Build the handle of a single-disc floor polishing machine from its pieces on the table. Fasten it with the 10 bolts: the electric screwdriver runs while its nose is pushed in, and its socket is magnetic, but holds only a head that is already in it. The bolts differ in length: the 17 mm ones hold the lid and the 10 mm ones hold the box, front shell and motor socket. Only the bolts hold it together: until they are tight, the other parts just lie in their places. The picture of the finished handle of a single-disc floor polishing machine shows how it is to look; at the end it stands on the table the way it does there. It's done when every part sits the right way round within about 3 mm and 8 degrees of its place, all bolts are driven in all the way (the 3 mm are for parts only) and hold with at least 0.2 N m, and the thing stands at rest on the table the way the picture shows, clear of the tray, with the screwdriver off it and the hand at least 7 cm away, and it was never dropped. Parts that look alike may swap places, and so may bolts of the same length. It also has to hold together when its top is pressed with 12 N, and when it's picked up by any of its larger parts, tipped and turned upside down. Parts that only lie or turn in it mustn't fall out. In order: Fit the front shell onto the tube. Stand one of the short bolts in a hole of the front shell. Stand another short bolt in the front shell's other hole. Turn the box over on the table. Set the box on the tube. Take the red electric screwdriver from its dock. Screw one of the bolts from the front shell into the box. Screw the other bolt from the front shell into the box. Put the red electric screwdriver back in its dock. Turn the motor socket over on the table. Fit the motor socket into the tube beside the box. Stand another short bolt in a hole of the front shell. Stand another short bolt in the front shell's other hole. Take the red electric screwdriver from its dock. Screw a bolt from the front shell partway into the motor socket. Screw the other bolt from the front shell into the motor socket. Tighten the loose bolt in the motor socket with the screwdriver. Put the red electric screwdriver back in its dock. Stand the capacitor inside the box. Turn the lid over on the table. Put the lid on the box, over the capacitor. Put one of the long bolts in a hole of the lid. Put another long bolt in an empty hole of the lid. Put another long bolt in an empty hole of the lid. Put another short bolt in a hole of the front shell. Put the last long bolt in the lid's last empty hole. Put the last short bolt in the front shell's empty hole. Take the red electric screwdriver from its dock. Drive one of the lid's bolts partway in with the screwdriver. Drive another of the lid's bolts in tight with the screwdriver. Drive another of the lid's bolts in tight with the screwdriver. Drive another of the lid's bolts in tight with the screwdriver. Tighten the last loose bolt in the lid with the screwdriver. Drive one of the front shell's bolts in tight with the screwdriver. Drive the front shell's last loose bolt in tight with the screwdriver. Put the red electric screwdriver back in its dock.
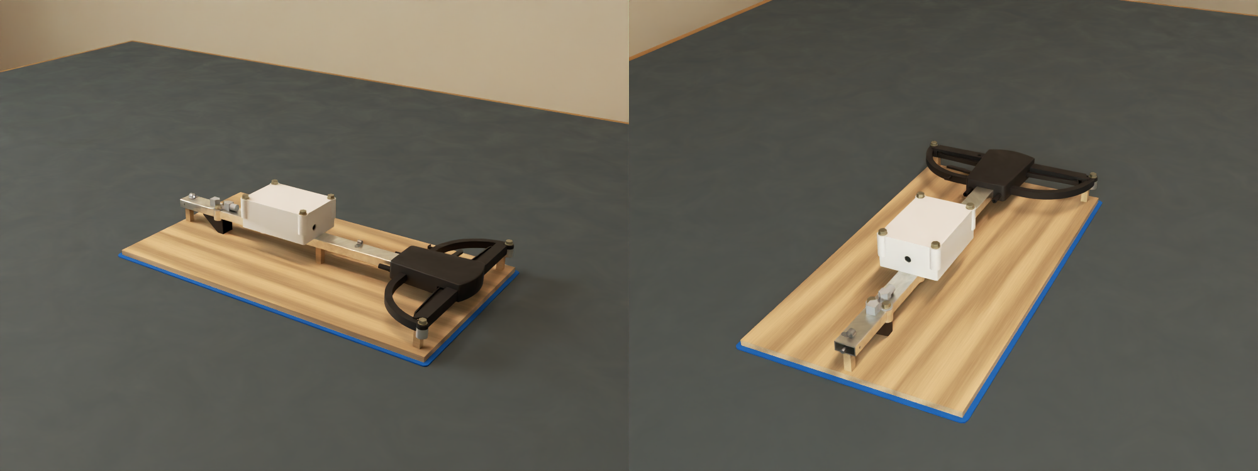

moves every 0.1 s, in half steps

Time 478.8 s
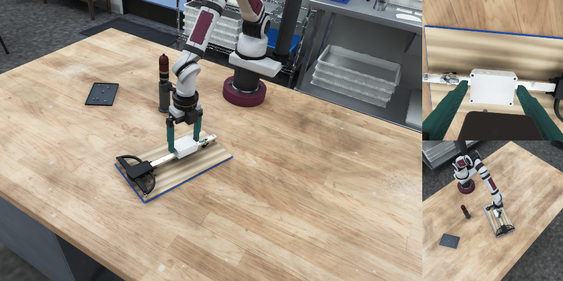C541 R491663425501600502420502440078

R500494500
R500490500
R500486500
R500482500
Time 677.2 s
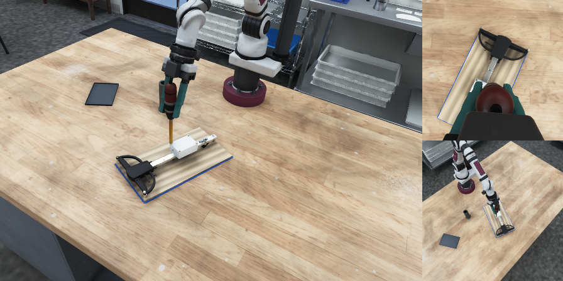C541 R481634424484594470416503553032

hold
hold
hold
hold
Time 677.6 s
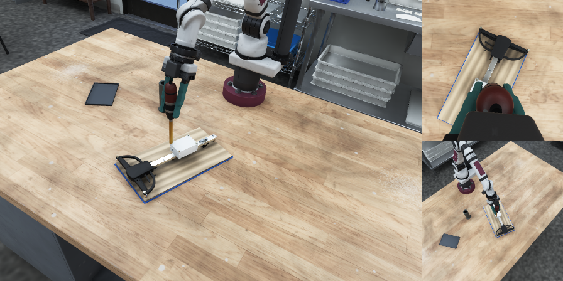C541 R481634424484594470416503553032

hold
hold
hold
hold
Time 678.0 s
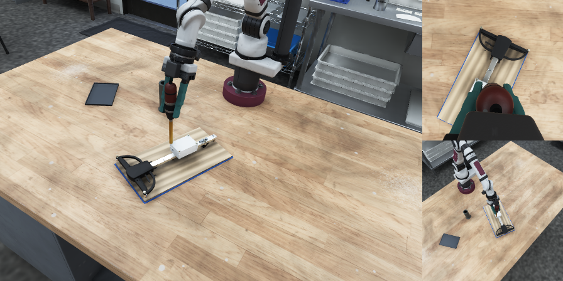C541 R481634424484594470415503553032

hold
hold
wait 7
R500504500500498500500
R500502500500496500500
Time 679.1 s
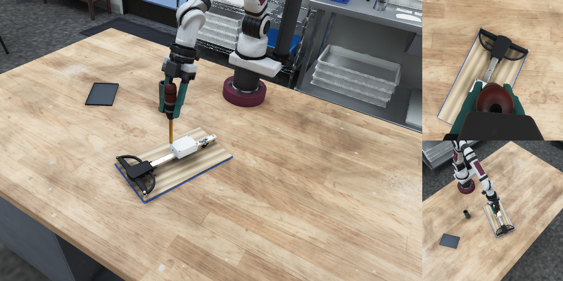C541 R481634424484594469415503553032

R500500500500494500500
R500498500500494500500
R500498500500494500500
hold
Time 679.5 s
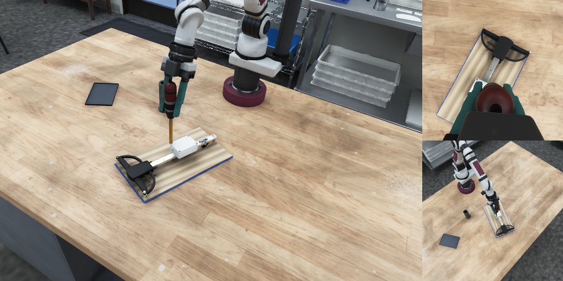C541 R481633424486594469413503549032

R500498500
R500496500
R500494500
R500492500
R498492501
R498494501
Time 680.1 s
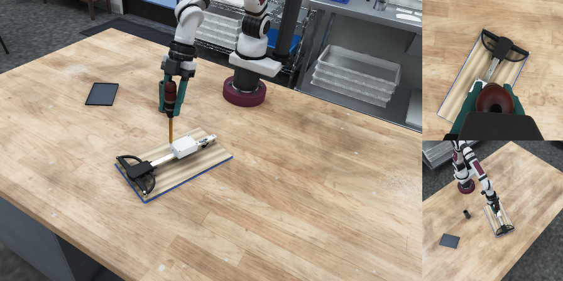C541 R481632424485594469413503549032

R500496500
R500494500
hold
R501496502
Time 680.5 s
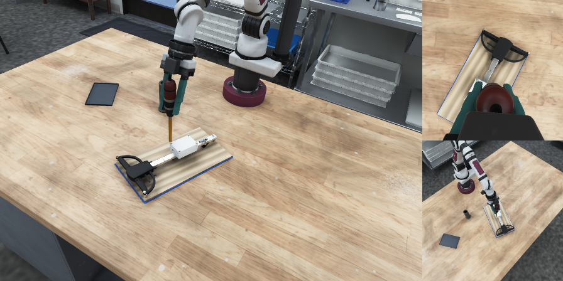C541 R481632424485594469413503549032

hold
hold
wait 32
R500496500
R500494500
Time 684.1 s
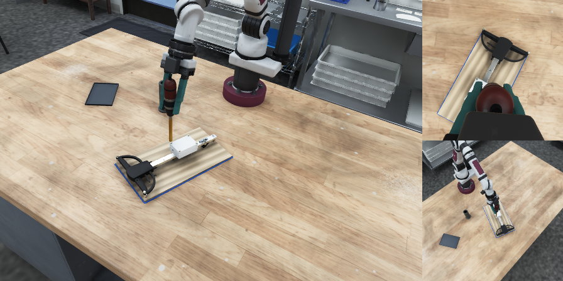C541 R481631425485594469413503549032

R500492500
R500490500
R499484496
R496482489
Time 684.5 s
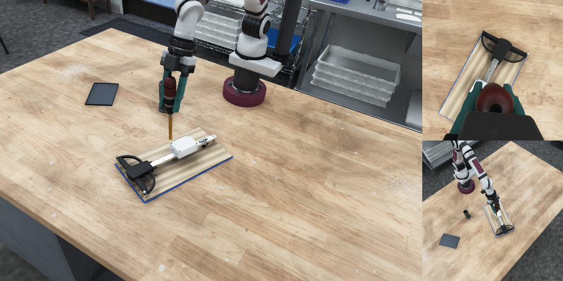C541 R481629424485594469413503549032

R490488468
R482498445
R475502422
R469504409
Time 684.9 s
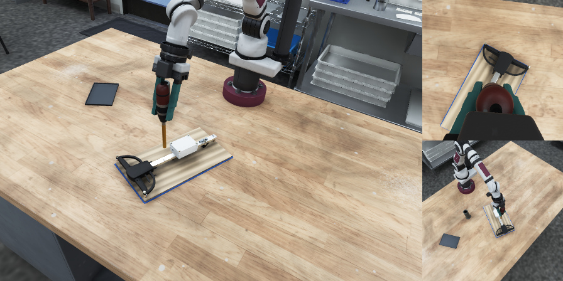C541 R477628411486594470413503549032

R469506405
R470506407
R471506410
R474506418496502501500
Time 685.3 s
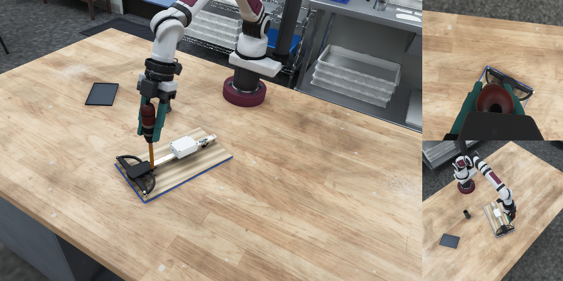C541 R471630392486594470413503549032

R479504433
R484506449
R488510462
R491516473
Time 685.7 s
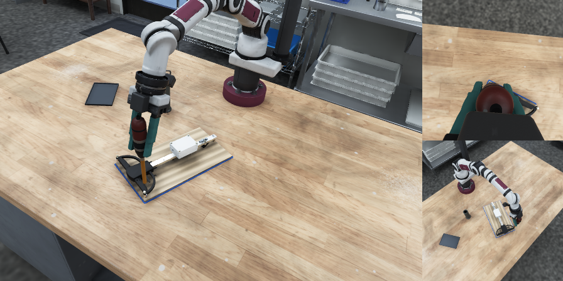C541 R468632383485594469413503550032

R495516485
R498514494
hold
hold
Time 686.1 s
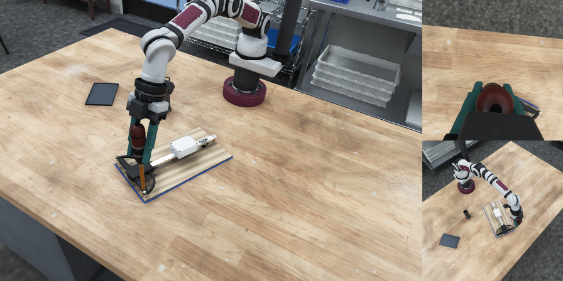C541 R468635381485594469413503550032

hold
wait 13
R500502500
R501506502
R501508504
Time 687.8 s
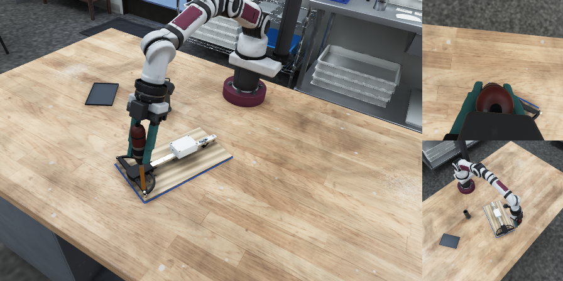C541 R468636382485594469413503550032

R501508504
R501510502
R503510501
R503508501
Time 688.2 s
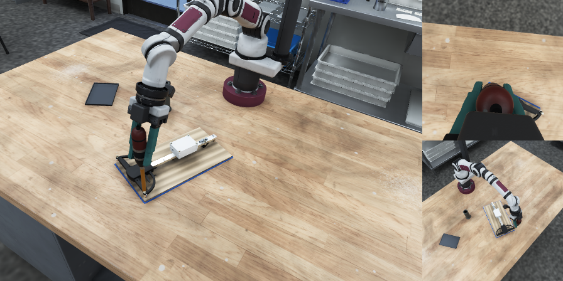C541 R468638382485594469413503550032

R502506499
R500504500
R500502500
R501502502
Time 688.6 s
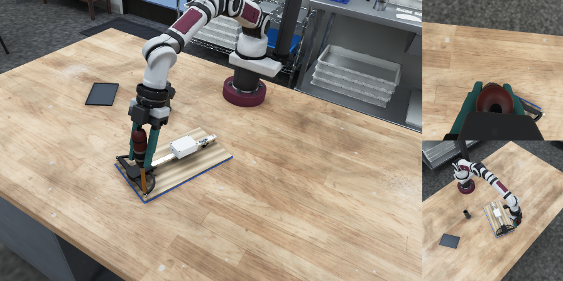C541 R468639382485594468413503550032

R500504500
hold
hold
hold
hold
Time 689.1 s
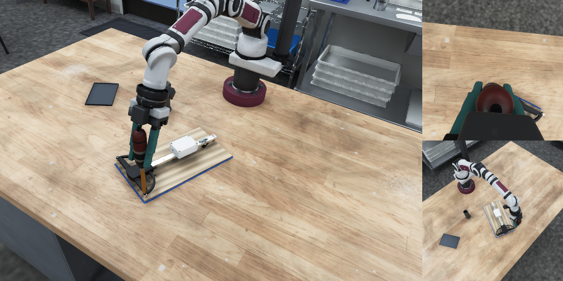C541 R468639382485594468413503550032

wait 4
R502504499
hold
R504502501
hold
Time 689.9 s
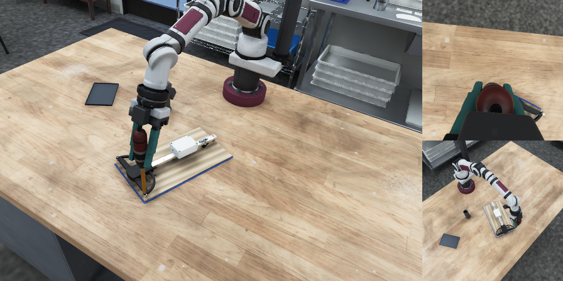C541 R468639382484594469413502550032

hold
hold
R501502504
hold
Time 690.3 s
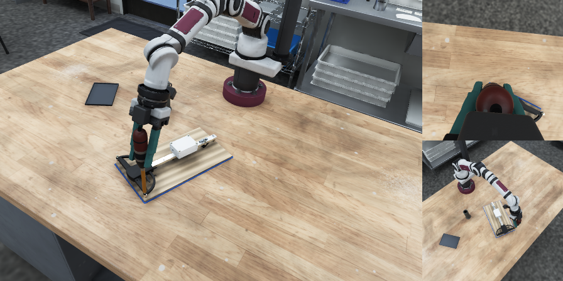C541 R468639382484593468413503550032

R499502503
hold
hold
R498500501
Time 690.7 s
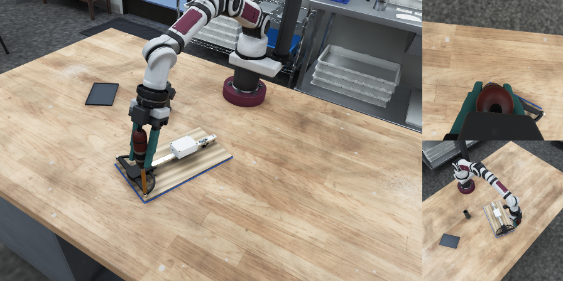C541 R468639382485594468413503550032

R498500501
R499500498
hold
R501500497
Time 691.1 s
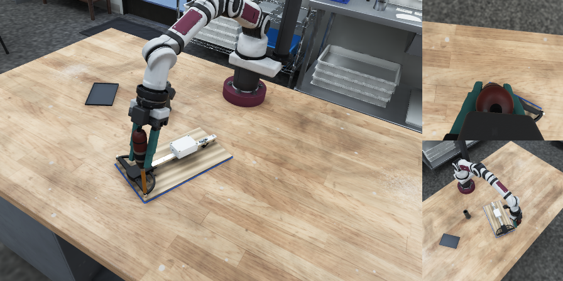C541 R468639382485594469413503550032

hold
R502500499
hold
hold
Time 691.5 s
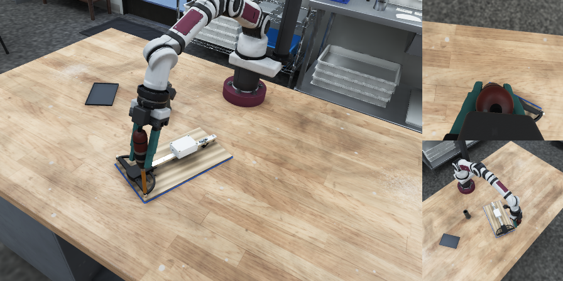C541 R468639382485594469413503550032

R501500502
hold
hold
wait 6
R500502500
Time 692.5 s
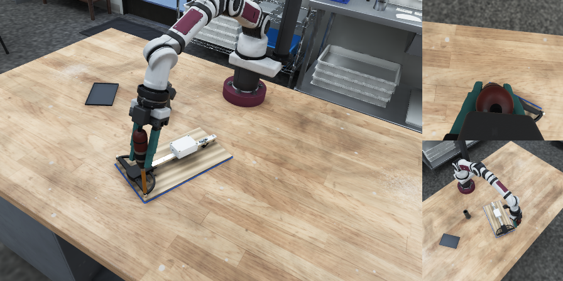C541 R468639382485594468413503550032

hold
R500504500
R500506500
R500510500
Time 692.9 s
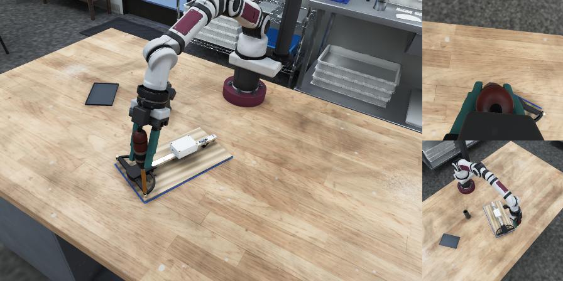C541 R468640382485594469413503550032

R501510502
hold
R500508500
hold
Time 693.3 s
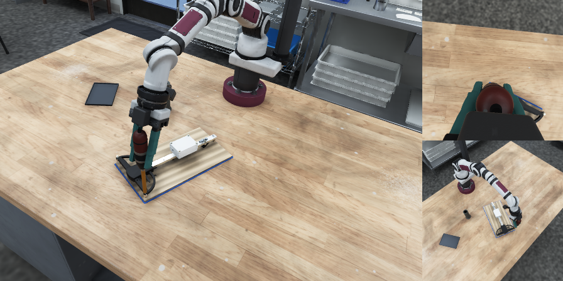C541 R468640382485594468413503550032

hold
hold
hold
hold
